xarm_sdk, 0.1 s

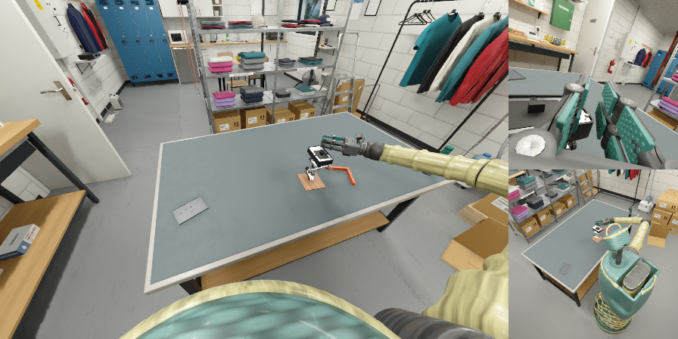R 778 -485 240, 50 87 2, 87 -50 0, 20. Base. Head -10 42. Camera 133 -16 699, 73 -13 -67, -17 -99 0
arm.set_servo_cartesian([778.0, -485.1, 239.5, -1.9, -88.7, -117.8])
arm.set_gripper_position(149)
base.move(0.0, 0.0, 0.0)
head.move(-9.8, 42.1)

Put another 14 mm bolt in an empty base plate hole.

arm.set_servo_cartesian([778.4, -485.0, 239.8, -0.2, -88.8, -119.5])
arm.set_gripper_position(179)
head.move(-9.9, 42.1)
